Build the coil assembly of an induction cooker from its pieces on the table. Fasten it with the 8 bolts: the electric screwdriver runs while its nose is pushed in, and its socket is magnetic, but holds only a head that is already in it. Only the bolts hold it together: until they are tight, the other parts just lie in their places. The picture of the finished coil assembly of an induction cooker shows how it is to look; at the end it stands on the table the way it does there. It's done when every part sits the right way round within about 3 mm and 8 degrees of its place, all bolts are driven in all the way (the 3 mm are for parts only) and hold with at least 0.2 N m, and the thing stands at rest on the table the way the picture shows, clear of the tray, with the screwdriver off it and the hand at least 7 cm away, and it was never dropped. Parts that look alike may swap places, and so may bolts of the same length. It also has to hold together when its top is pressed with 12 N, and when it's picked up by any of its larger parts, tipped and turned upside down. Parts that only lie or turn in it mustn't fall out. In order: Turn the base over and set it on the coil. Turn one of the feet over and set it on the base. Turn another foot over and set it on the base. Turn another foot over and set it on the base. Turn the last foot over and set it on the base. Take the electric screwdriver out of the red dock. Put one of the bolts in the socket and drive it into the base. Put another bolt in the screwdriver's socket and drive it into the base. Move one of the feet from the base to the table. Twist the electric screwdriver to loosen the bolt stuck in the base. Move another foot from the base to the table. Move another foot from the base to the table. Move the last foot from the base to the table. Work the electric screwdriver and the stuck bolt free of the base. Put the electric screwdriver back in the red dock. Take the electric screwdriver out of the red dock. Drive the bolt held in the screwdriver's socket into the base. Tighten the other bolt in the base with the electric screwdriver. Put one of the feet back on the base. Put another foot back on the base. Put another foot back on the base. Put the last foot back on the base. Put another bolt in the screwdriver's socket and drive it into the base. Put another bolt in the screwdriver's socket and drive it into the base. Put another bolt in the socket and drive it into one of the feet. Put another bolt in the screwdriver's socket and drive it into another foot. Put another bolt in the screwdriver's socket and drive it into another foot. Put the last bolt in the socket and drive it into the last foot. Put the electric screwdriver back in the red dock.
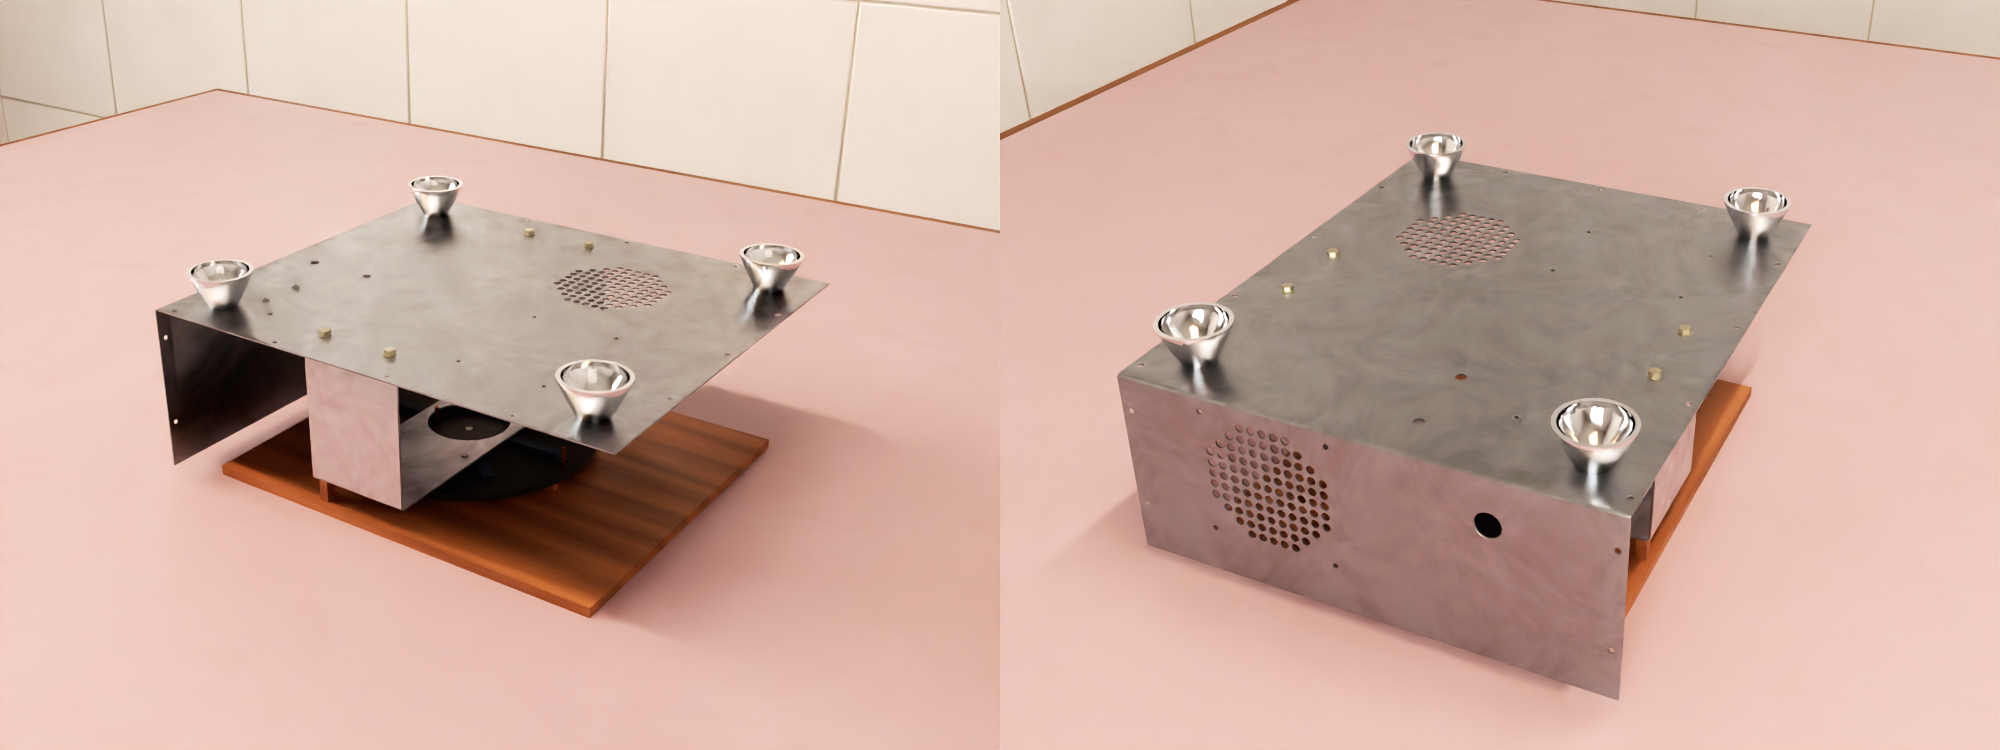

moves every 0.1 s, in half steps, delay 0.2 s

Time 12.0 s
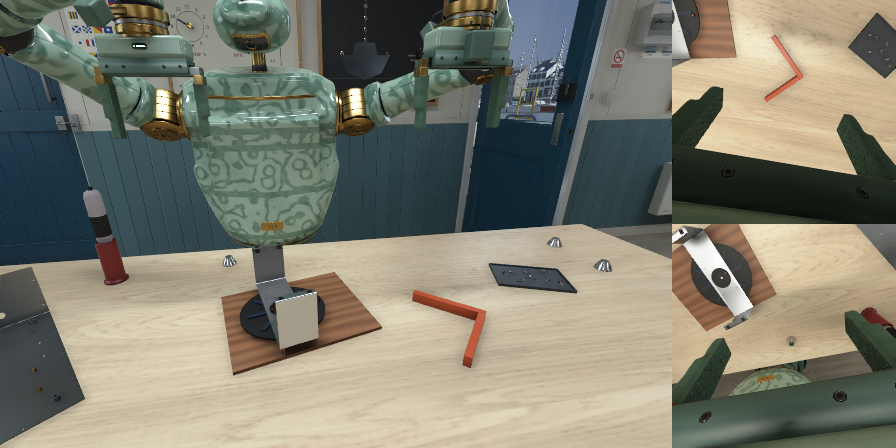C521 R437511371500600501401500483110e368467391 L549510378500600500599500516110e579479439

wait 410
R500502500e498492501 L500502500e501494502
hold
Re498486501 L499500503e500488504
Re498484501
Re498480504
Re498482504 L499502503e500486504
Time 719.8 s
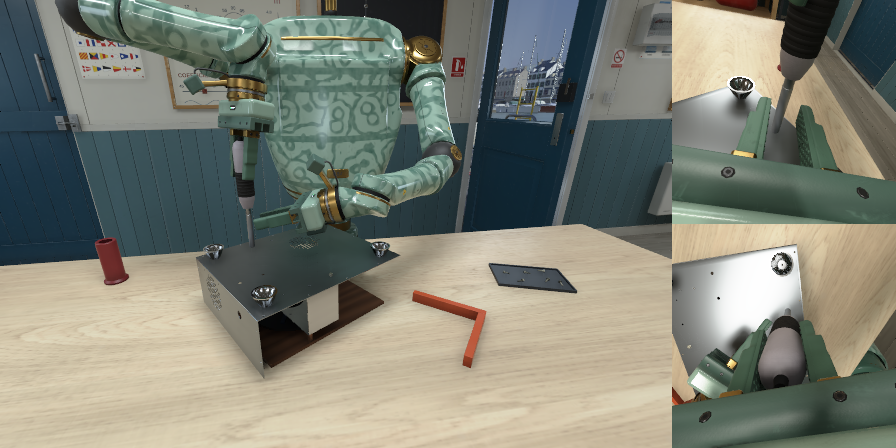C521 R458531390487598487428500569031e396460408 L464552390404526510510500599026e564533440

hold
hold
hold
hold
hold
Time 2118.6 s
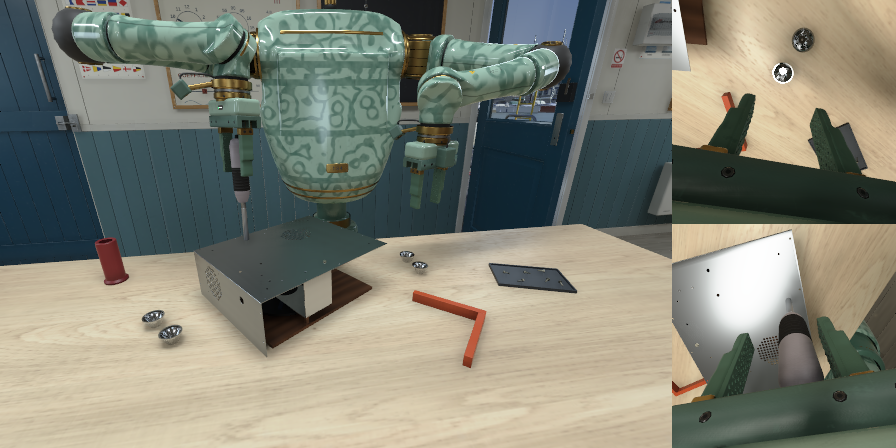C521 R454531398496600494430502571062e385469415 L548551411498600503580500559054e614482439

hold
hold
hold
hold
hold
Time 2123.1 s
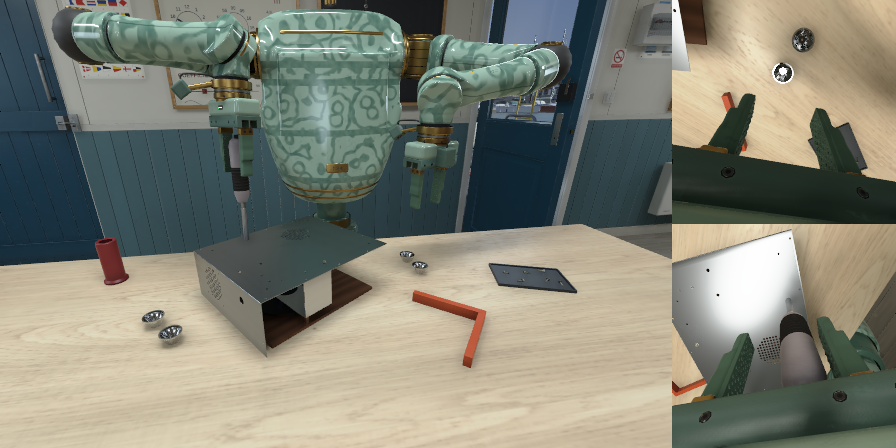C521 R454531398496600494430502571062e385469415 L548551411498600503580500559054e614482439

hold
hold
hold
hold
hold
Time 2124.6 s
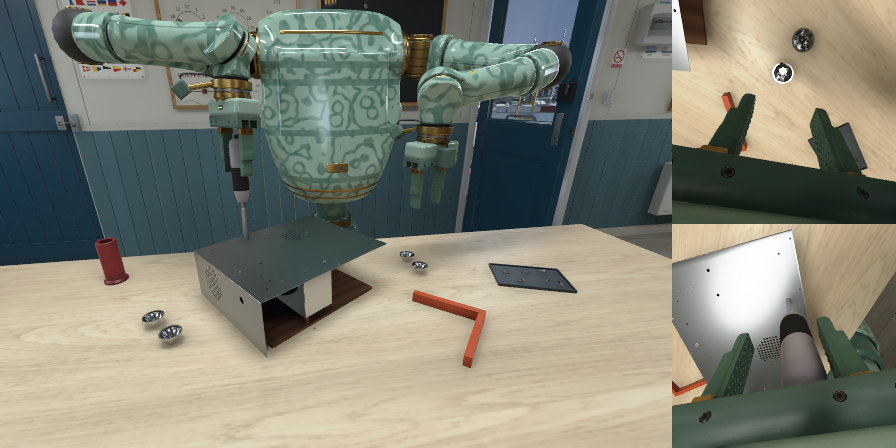C521 R454531398496600494430502571062e385469415 L548551411498600503580500559054e614482439

hold
hold
hold
hold
hold
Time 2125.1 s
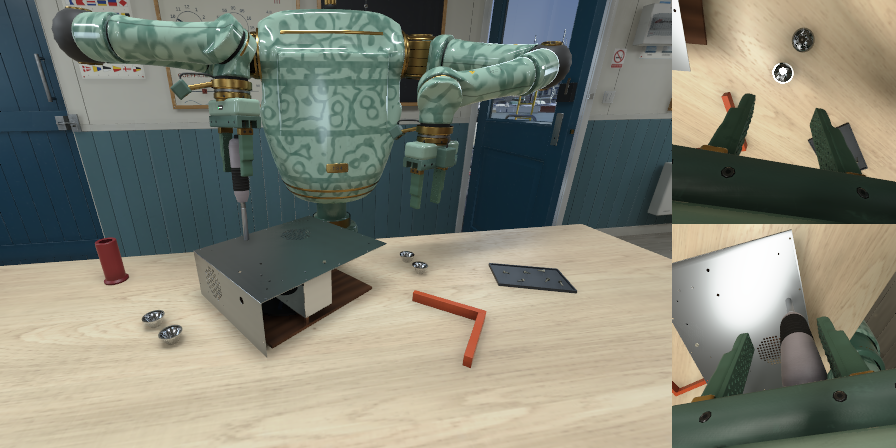C521 R454531398496600494430502571062e385469415 L548551411498600503580500559054e614482439

hold
hold
hold
hold
hold
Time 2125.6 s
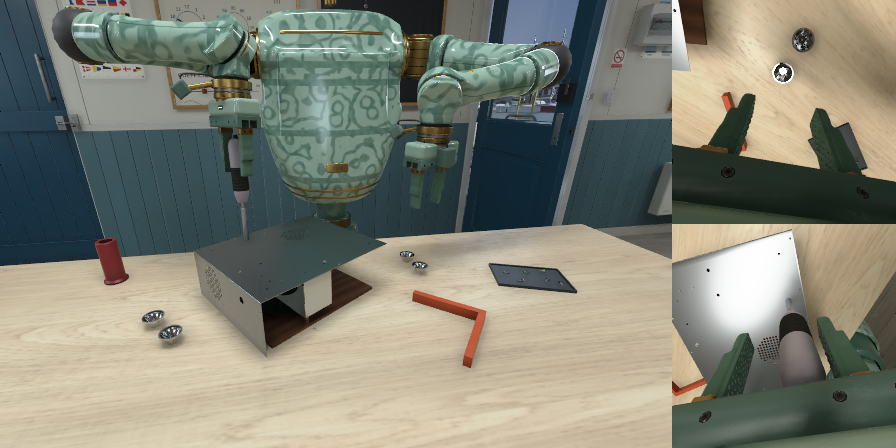C521 R454531398496600494430502571062e385469415 L548551411498600503580500559054e614482439

hold
hold
hold
hold
hold
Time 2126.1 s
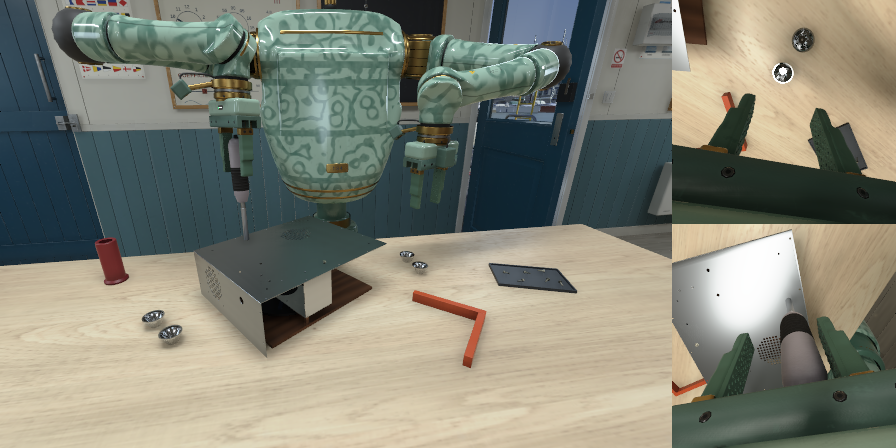C521 R454531398496600494430502571062e385469415 L548551411498600503580500559054e614482439

hold
hold
hold
R501500502500502500492
R500500504500516500500
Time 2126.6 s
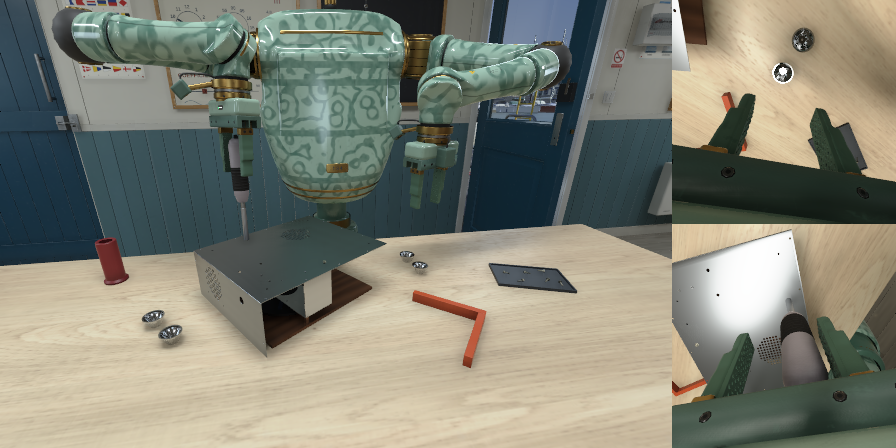C521 R454531398496600494430502571059e385469415 L548551411498600503580500559054e614482439

R500500507502530499500
R500500507503536498500
R500500507503538498500
R500500507502536499500
R499500505501536497500
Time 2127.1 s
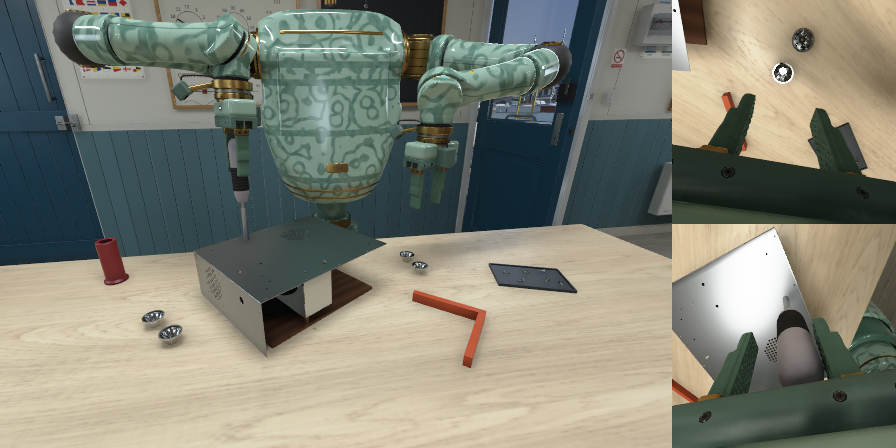C521 R454531400496600497451501587054e385471415 L548551411498600503580500559054e614482439

R499500505501536497500
R500500507501536497500
R501498506501536497500
R500500504502534496500
R500500504502534496500
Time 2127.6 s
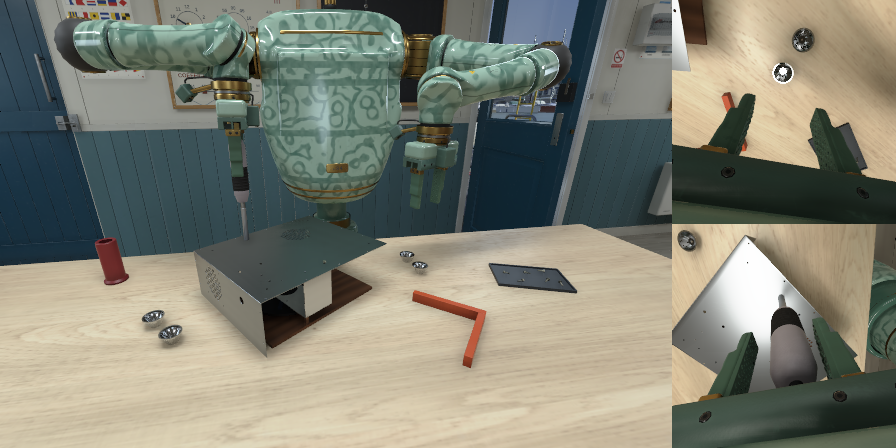C521 R454531401497600499484501599054e384473416 L548551411498600503580500559054e614482439

R500500504501536497500
R500500504499536498500
R499500503500536500500
R499498503500536500500
R501498502500536500500
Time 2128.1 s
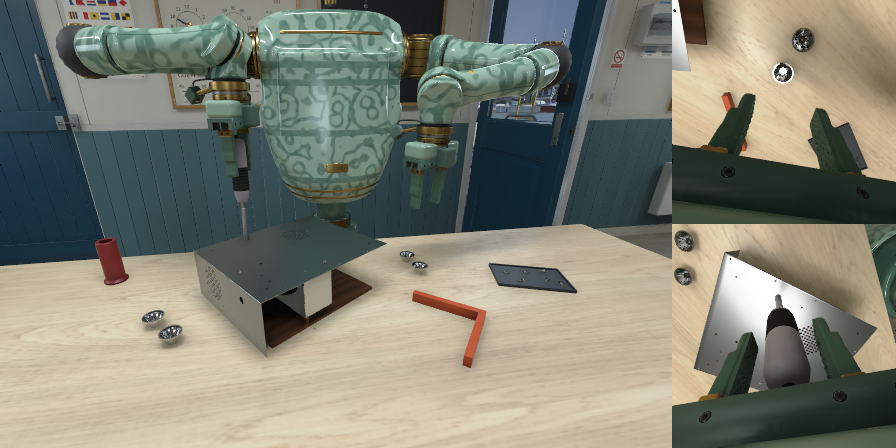C521 R454531402499600500522500597054e383476417 L548551411498600503580500559054e614482439

R499500503500536500500
R499500503500536500500
R500500500500536500500
R500500500500534500500
R500500500500534500500
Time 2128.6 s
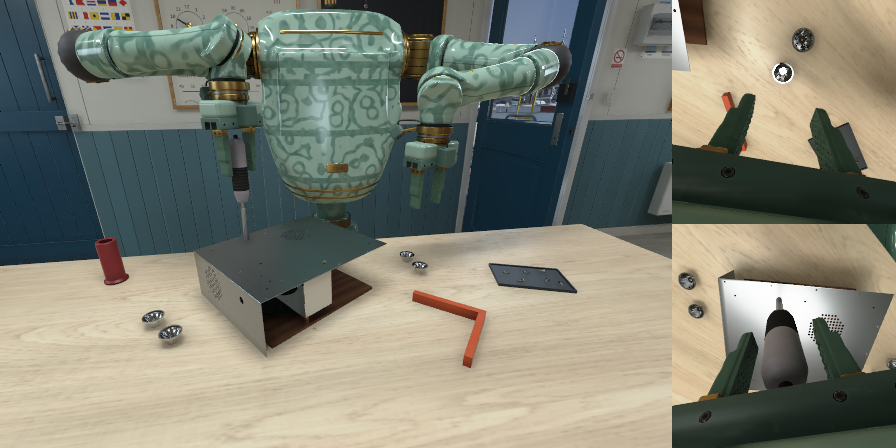C521 R454531402500600501552500586054e383478417 L548551411498600503580500559054e614482439

R500500500500536500500
R500500500500536500500
R500498500500536500500
R500498500500536500500
R501500502500536500500
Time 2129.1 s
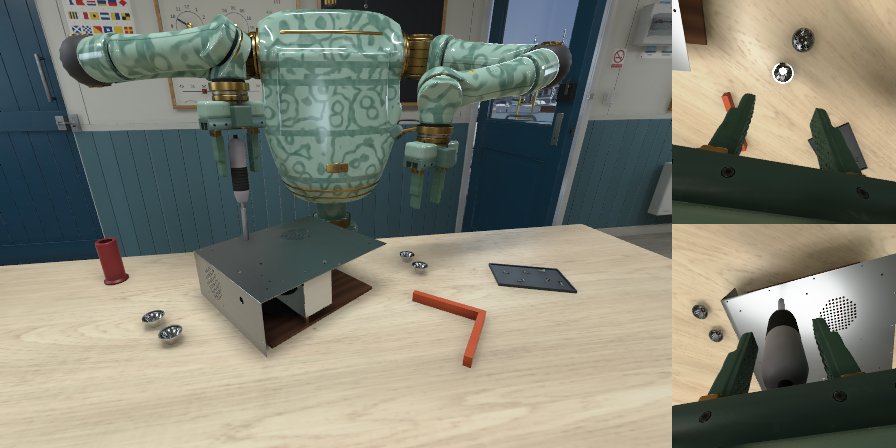C521 R454531402500600501580500560054e383479418 L548551411498600503580500559054e614482439

R501500502500536500500
R499500503498536501500
R498500501498536501500
R500498500500536500500
R500500500500534500500
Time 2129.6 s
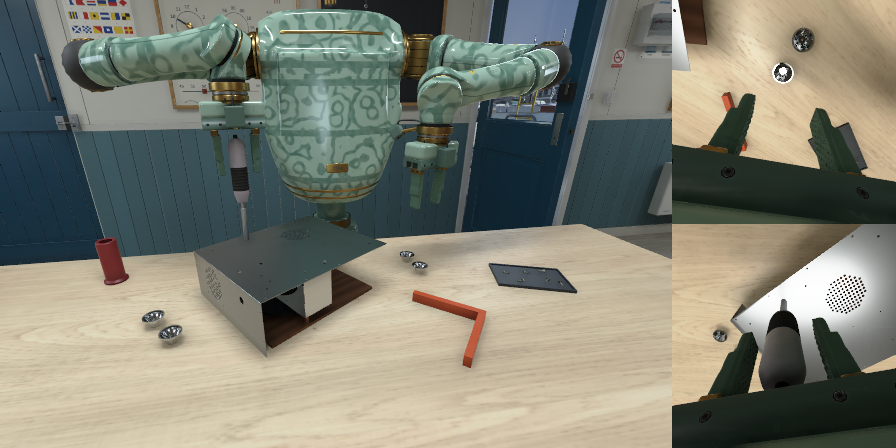C521 R454531402500600500595500532054e384481418 L548551411498600503580500559054e614482439

R499500503500532500500
R499498503500518500500
R500500500500506500500
R500500500
hold
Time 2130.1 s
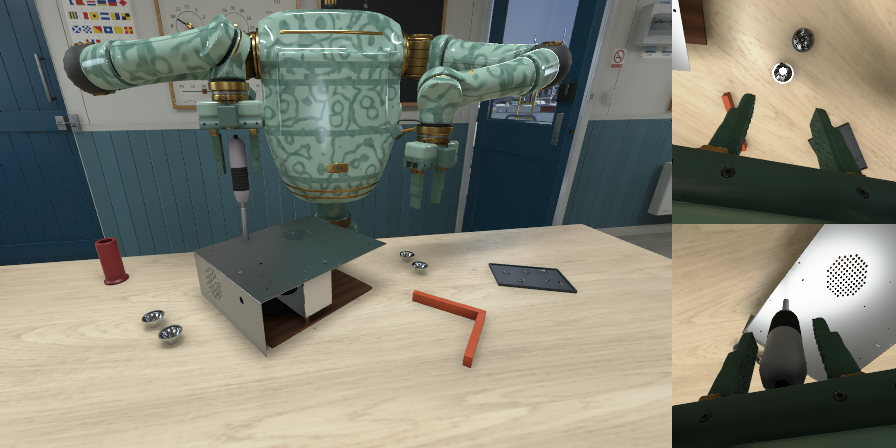C521 R454531402500600501599500510054e384483418 L548551411498600503580500559054e614482439

hold
hold
hold
hold
hold
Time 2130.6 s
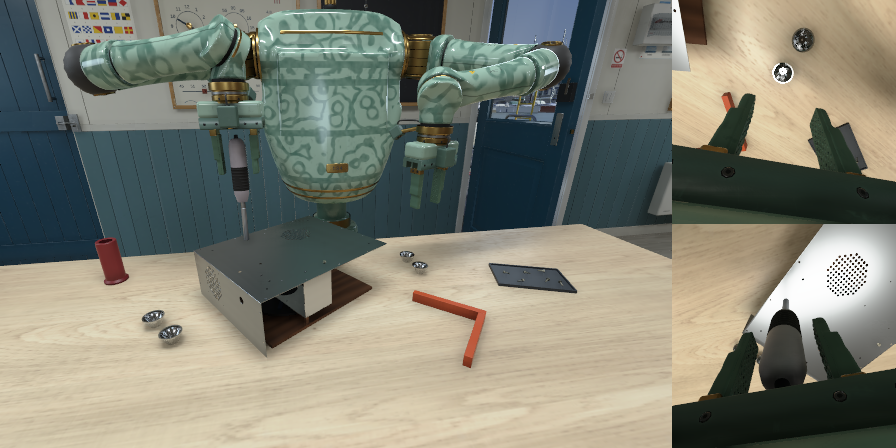C521 R454531402500600501599500510054e384483418 L548551411498600503580500559054e614482439

hold
hold
hold
hold
hold
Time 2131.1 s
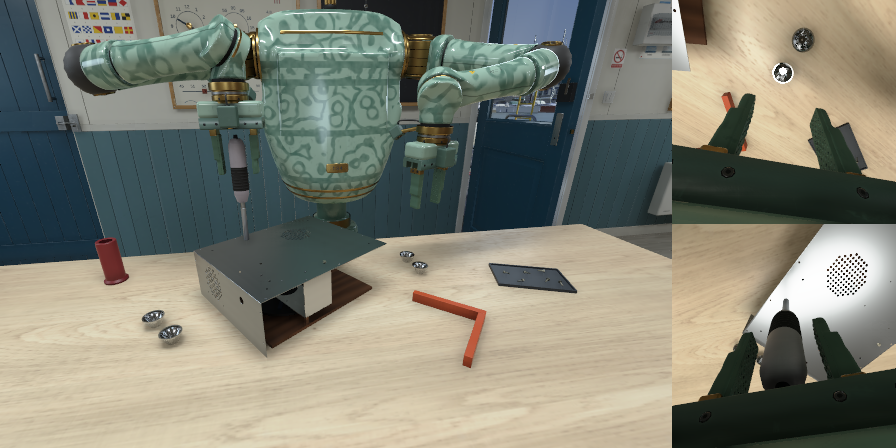C521 R454531402500600501599500510054e384483418 L548551411498600503580500559054e614482439

hold
hold
hold
hold
hold
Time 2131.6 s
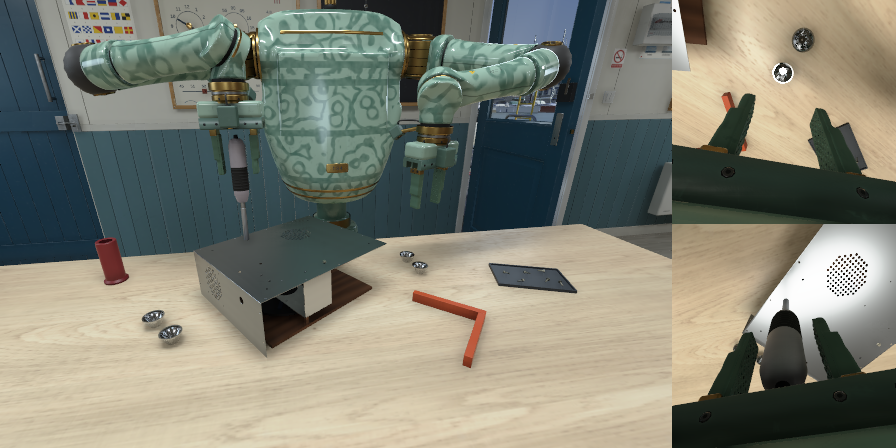C521 R454531402500600501599500510054e384483418 L548551411498600503580500559054e614482439

hold
hold
hold
hold
hold
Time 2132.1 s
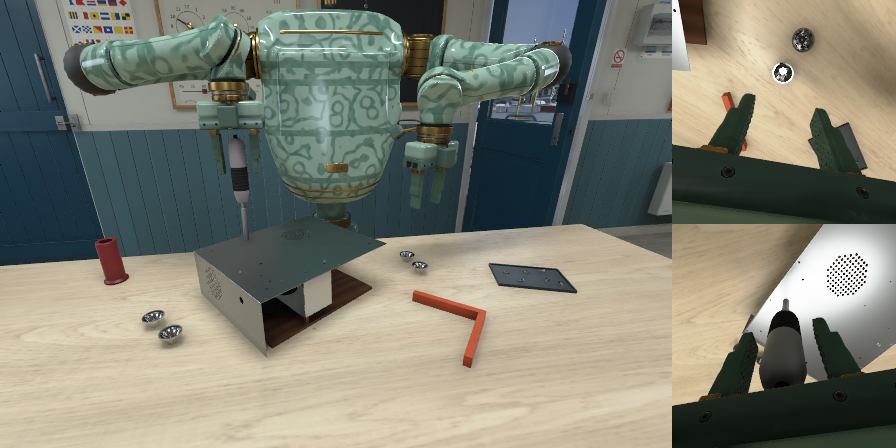C521 R454531402500600501599500510054e384483418 L548551411498600503580500559054e614482439

hold
hold
hold
hold
hold
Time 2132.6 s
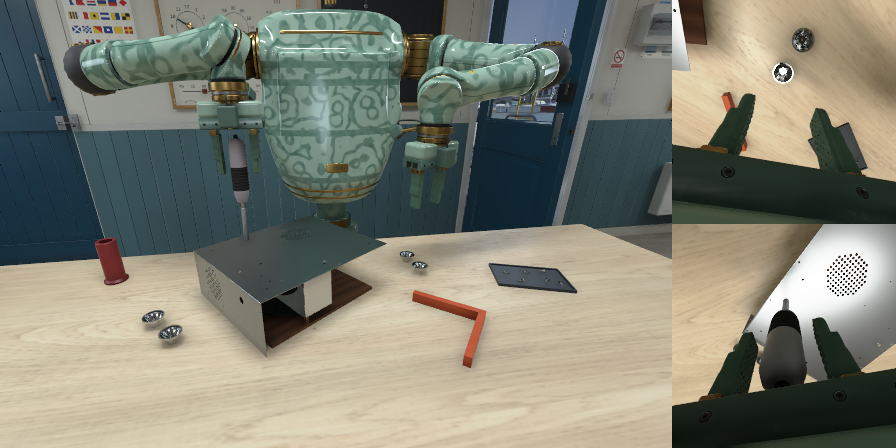C521 R454531402500600501599500510054e384483418 L548551411498600503580500559054e614482439

hold
hold
hold
hold
hold
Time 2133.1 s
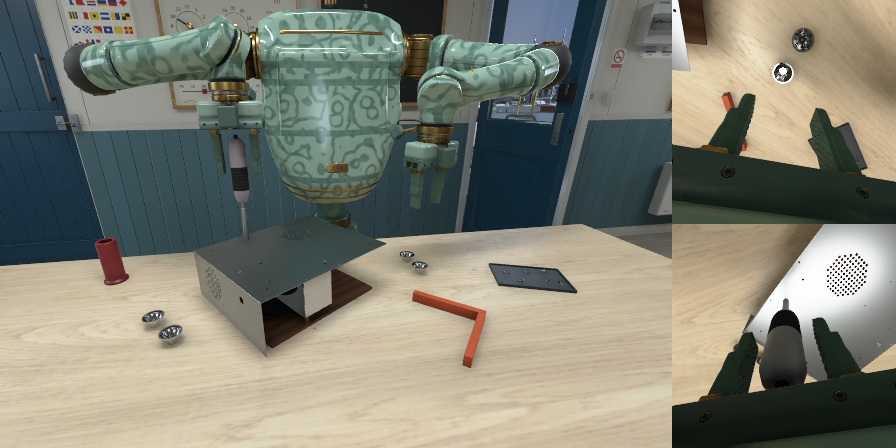C521 R454531402500600501599500510054e384483418 L548551411498600503580500559054e614482439

hold
hold
hold
hold
hold
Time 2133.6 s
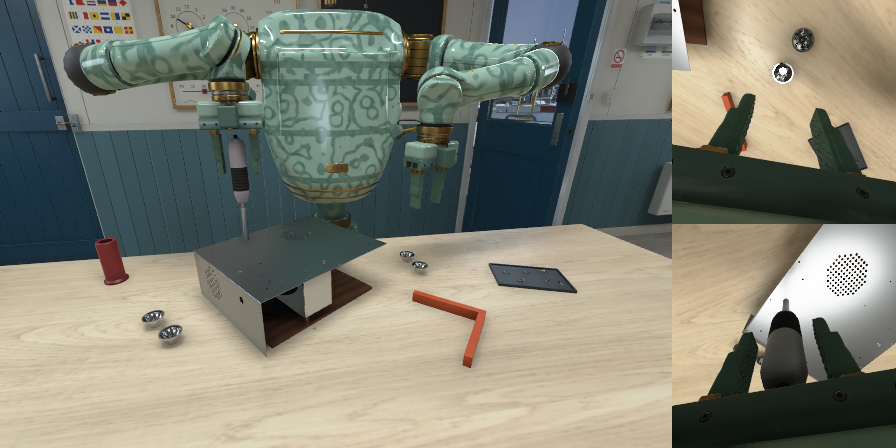C521 R454531402500600501599500510054e384483418 L548551411498600503580500559054e614482439

hold
hold
hold
hold
hold
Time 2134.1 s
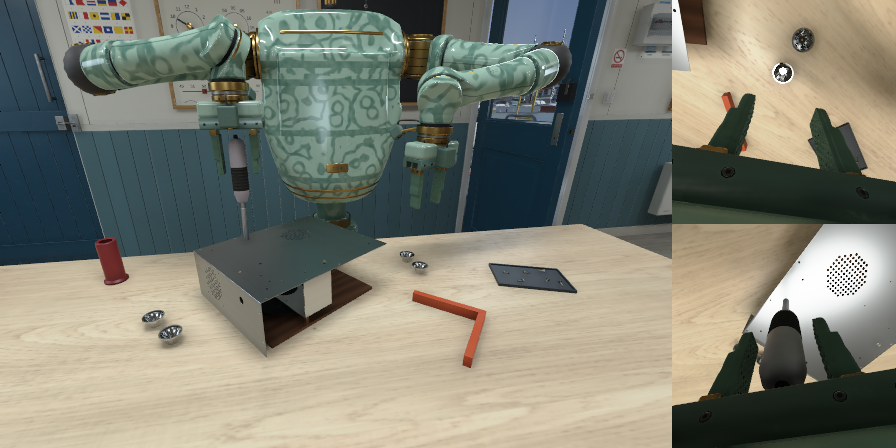C521 R454531402500600501599500510054e384483418 L548551411498600503580500559054e614482439

R501498502
hold
hold
R499500503500500500491
hold
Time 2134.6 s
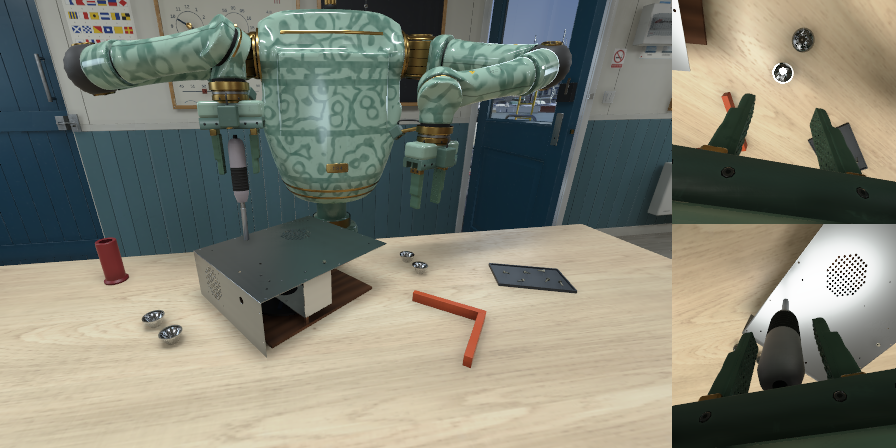C521 R454531402500600501599500511054e384483418 L548551411498600503580500559054e614482439

hold
R500498500500500500491
hold
R500498500500500500491
hold
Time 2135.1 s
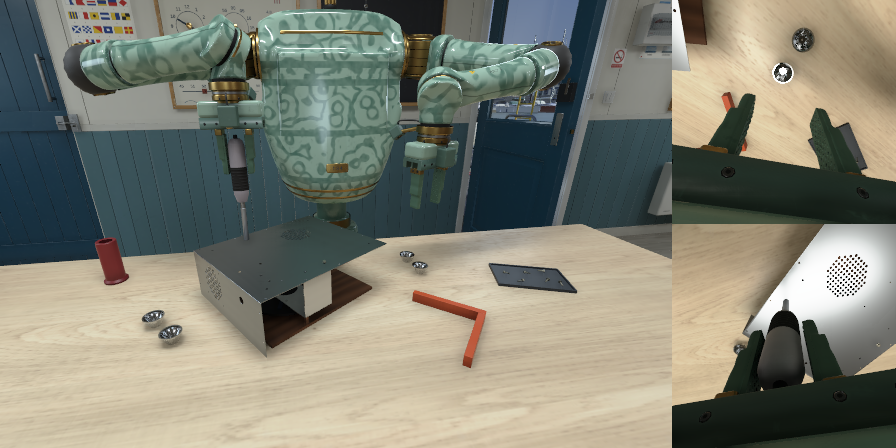C521 R454531402500600501599500510036e384483418 L548551411498600503580500559054e614482439

R499500503500500500491
R499500503
R499498503
hold
hold
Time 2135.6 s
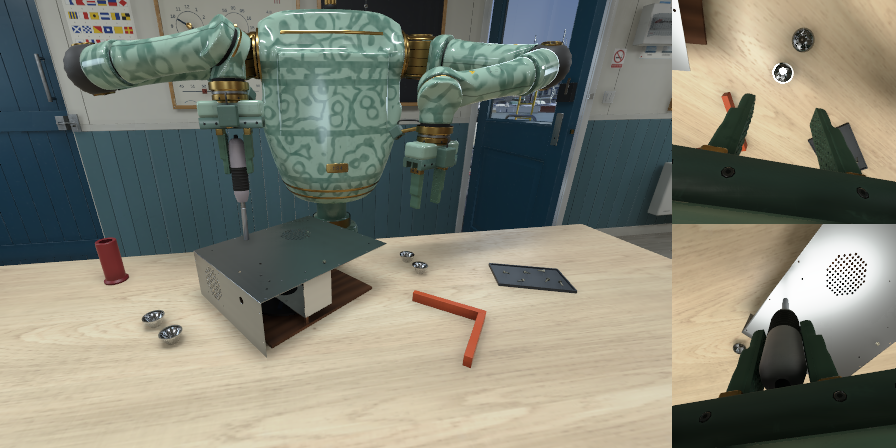C521 R454531402500600500599500511031e383483419 L548551411498600503580500559054e614482439

hold
hold
hold
hold
hold
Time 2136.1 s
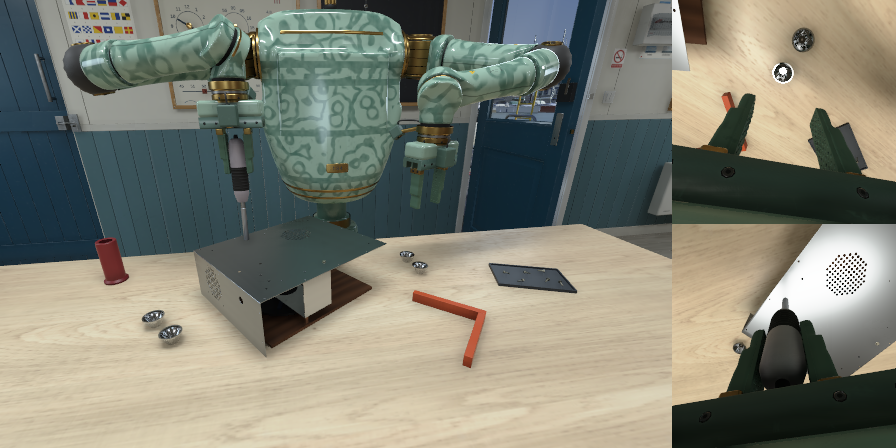C521 R454531402500600500599500510032e383483419 L548551411498600503581500559054e614482439

hold
hold
hold
hold
hold
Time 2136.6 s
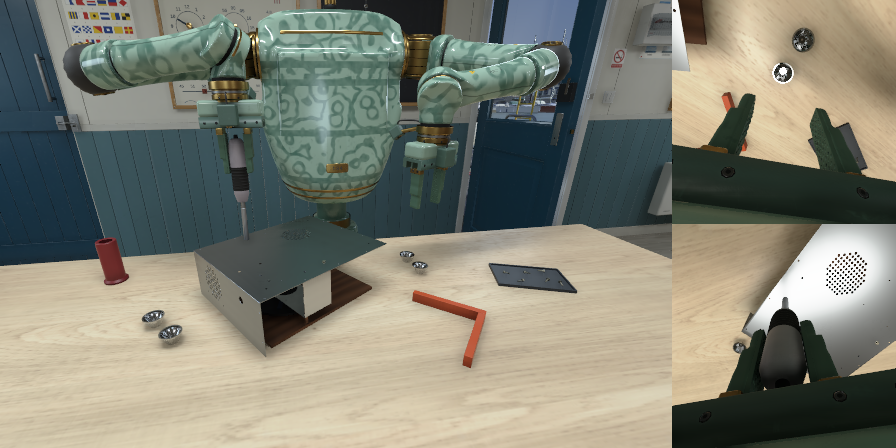C521 R454531402500600499599500511031e383483419 L548551411498600503580500559054e614482439

R499502503
R499500503
hold
hold
hold
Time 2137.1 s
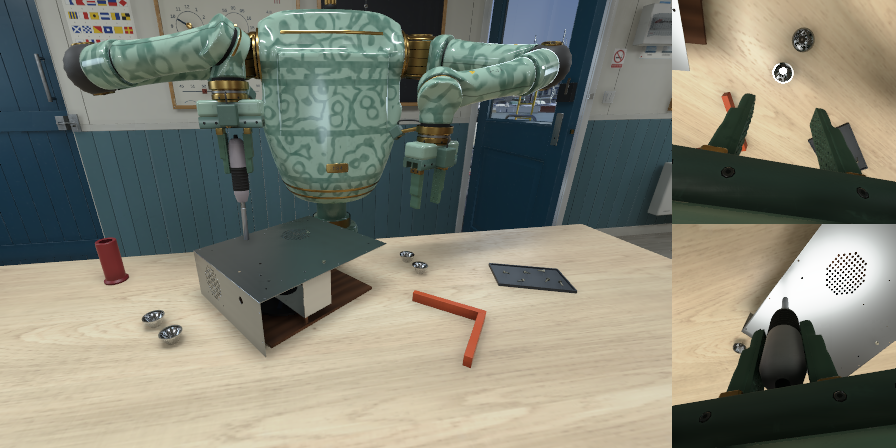C521 R454531402500600500599500511032e383483419 L548551411498600503580500559054e614482439

hold
hold
R501502502
R501500502
hold
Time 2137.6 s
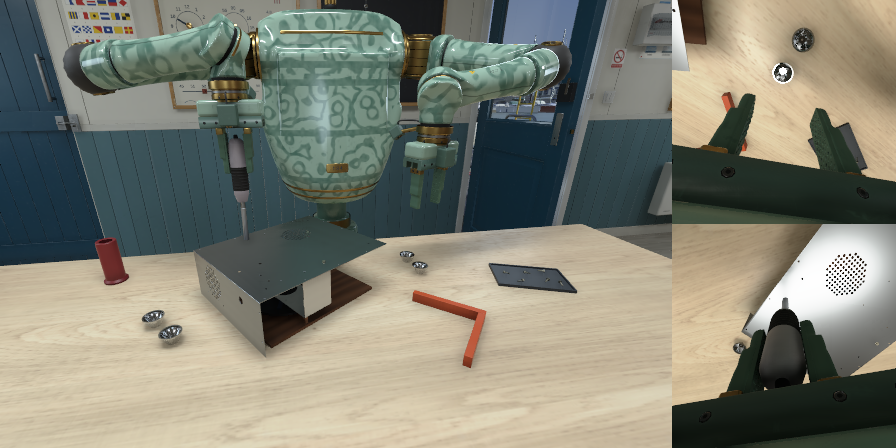C521 R454531402500600500599500511032e383483418 L548551411498600503580500559054e614482439

hold
hold
hold
hold
hold
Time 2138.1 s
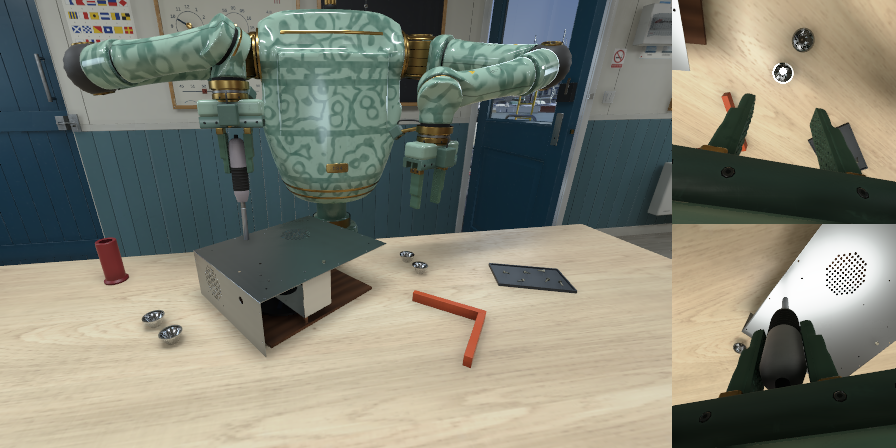C521 R454531402500600500599500511032e383483418 L548551411498600503580500559054e614482439

hold
hold
hold
hold
R499502503
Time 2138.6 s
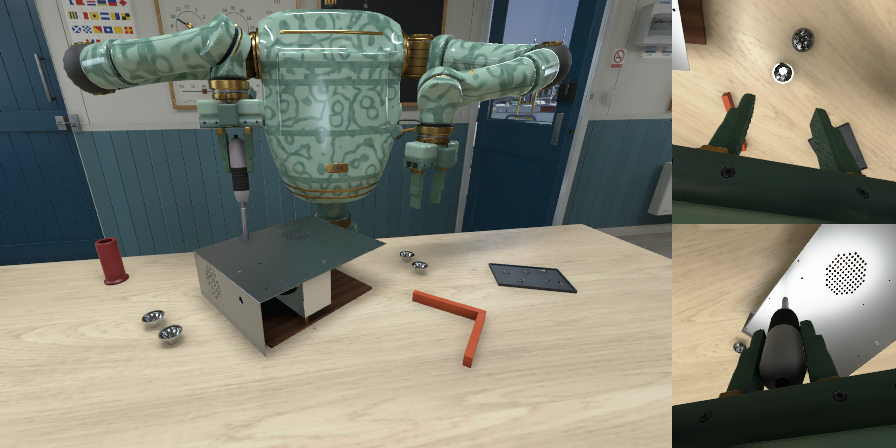C521 R454531402500600500599500511032e384483418 L548551411498600503580500559054e614482439

hold
hold
hold
hold
hold
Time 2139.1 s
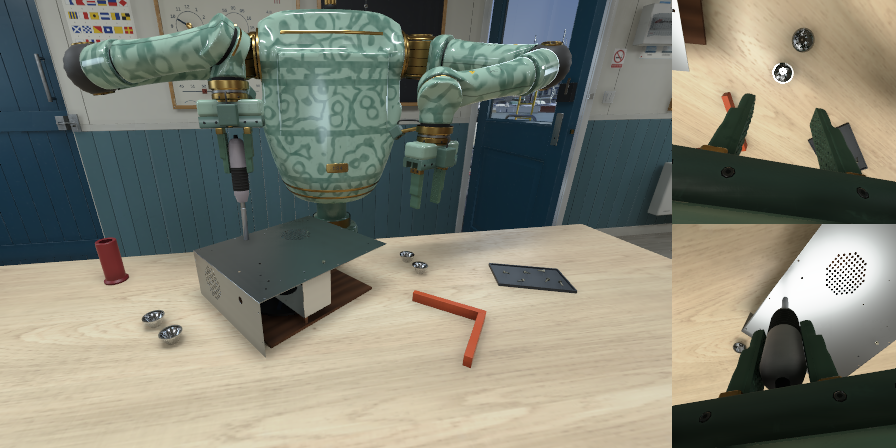C521 R454531402500600500599500511032e383483418 L548551411498600503580500559054e614482439

hold
hold
hold
hold
hold
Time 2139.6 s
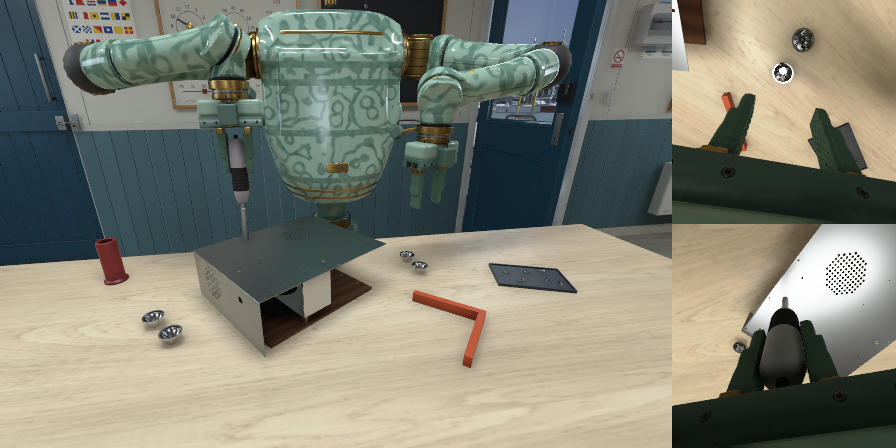C521 R454531402500600499599500511032e383483419 L548551411498600503580500559054e614482439

R499502503503498501500
R498500504503486501500
R497500502502476499500
R497500502502474499500
R497500502502472499500
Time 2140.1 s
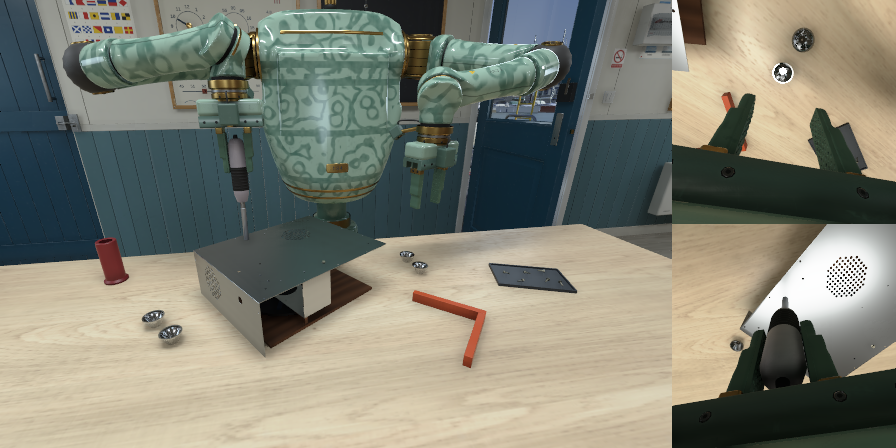C521 R453530402501600500598500520032e383482419 L548551411498600503580500559054e614482439

R498500501502472499500
R497500499503472498500
R498500501503474498500
R501500502503474501500
R501500502503472501500
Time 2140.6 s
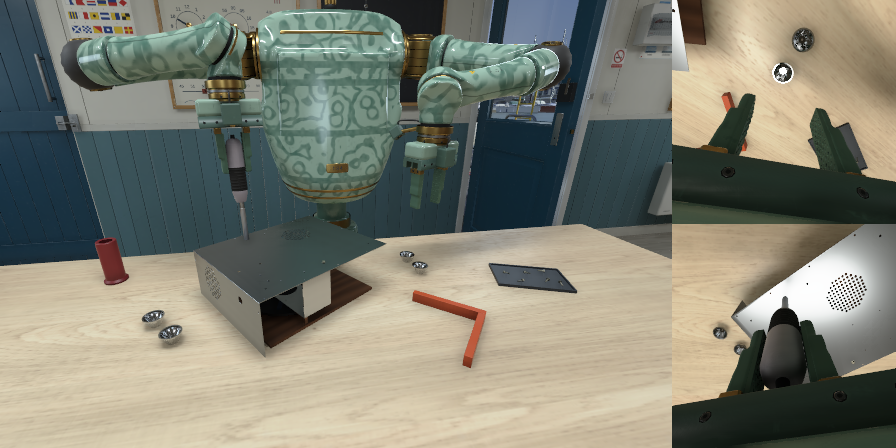C521 R452530402501600500590499544032e382480420 L548551411498600503580500559054e614482439

R498500501502474499500
hold
R499500503502496499500
hold
hold
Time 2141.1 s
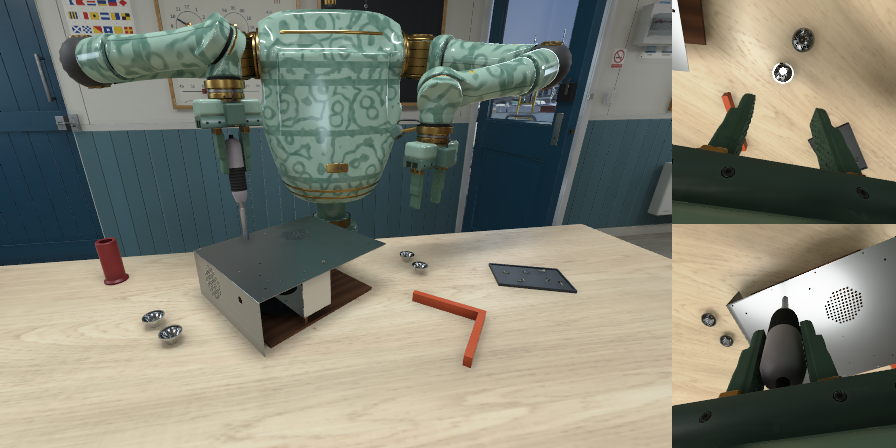C521 R452530402501600499581500559031e382479419 L548551411498600503580500559054e614482439

hold
hold
hold
hold
hold
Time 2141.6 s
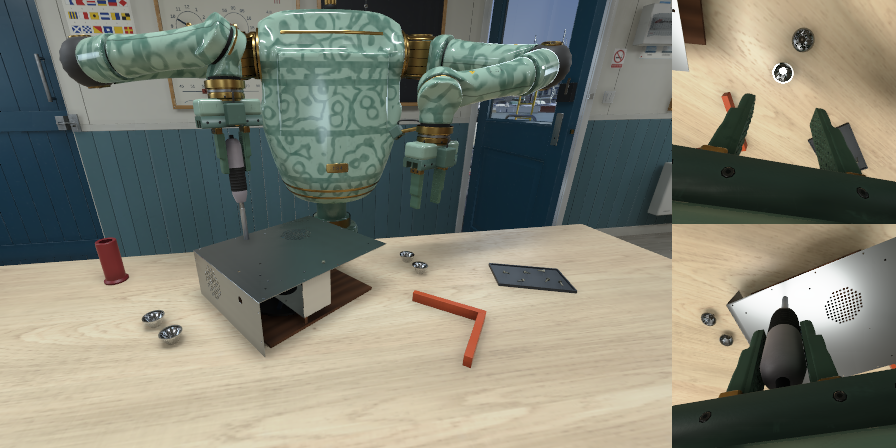C521 R452530402501600499581500559031e382479419 L548551411498600503580500559054e614482439

hold
hold
hold
R499502503503498501500
R498500501503488501500
